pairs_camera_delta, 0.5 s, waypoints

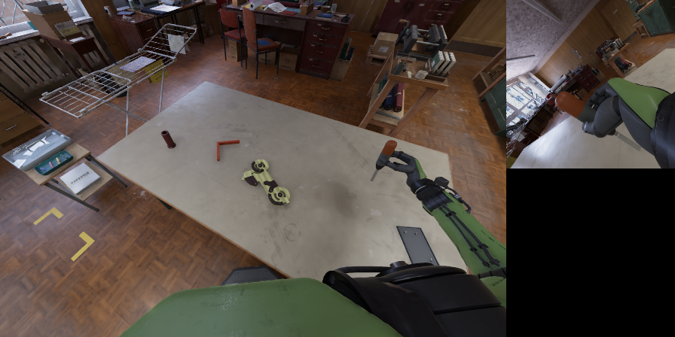R 528 -42 671, -66 -44 61, 73 -56 39, 28, tips 14 29 124, 23 72 125, 6 72 125, -10 43 55. Base. Head -5 54. Camera 1481, 0 -59 -81

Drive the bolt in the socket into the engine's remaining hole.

position x=-34 y=+41 z=-6 rotation rx=+6.4 ry=-16.1 rz=+2.4 grip=-14 thumb thumb_x=+5 thumb_y=+28 thumb_z=-10 index index_x=-1 index_y=-15 index_z=-4 middle middle_x=+0 middle_y=-15 middle_z=-5 ring ring_x=+0 ring_y=+0 ring_z=+0 | base forward=+0 left=+0 turn_left=+0.0 | head pan=-0.5 tilt=-0.6
